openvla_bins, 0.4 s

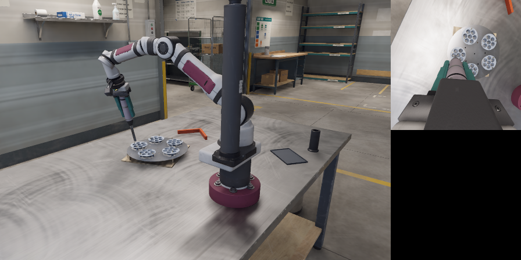R -287 -69 1176, 16 80 58, 96 0 -28, 32. Camera 510, -1 -94 -33

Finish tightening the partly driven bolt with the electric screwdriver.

148 129 127 100 121 150 3
